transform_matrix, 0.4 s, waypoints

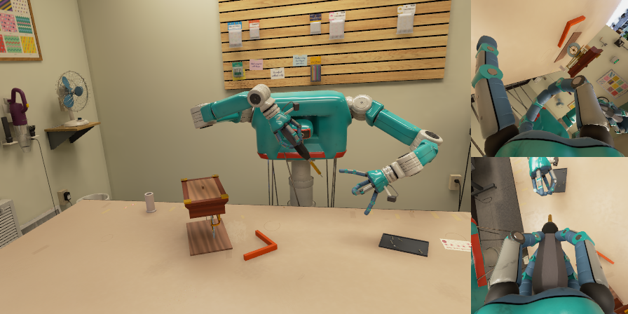R 459 -21 358, -2 58 -81, 42 -73 -53, 25, tips 0 -19 122, 19 0 122, 0 19 123, -18 0 122. L 466 180 164, -1 -87 -50, 99 -7 11, 0, tips 0 6 111, 89 0 114, 0 -6 110, -90 0 113. Base. Camera 1654 -10 643, -95 -19 -27, -17 98 -7
right matrix: 0.905 0.425 -0.018 0.459 0.355 -0.732 0.581 -0.021 0.234 -0.533 -0.814 0.358; gripper: 0.025; thumb: 0.000 -0.019 0.122; index: 0.019 0.000 0.122; middle: 0.000 0.019 0.123; ring: -0.018 0.000 0.122
left matrix: 0.126 0.992 -0.008 0.466 0.493 -0.069 -0.867 0.180 -0.861 0.105 -0.498 0.164; gripper: 0.000; thumb: 0.000 0.006 0.111; index: 0.089 0.000 0.114; middle: 0.000 -0.006 0.110; ring: -0.090 0.000 0.113
base: 0.000 0.000 0.000

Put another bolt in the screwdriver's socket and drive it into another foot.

right matrix: 0.945 0.326 -0.016 0.452 0.291 -0.820 0.493 -0.106 0.147 -0.471 -0.870 0.378; gripper: 0.010; thumb: 0.001 0.006 0.107; index: -0.015 -0.003 0.098; middle: 0.005 -0.015 0.099; ring: 0.011 -0.003 0.102
left matrix: 0.530 0.848 -0.016 0.489 0.605 -0.391 -0.694 0.224 -0.594 0.358 -0.720 0.140; gripper: 0.021; thumb: 0.000 0.017 0.112; index: 0.097 0.000 0.109; middle: 0.000 -0.017 0.111; ring: -0.096 0.000 0.108
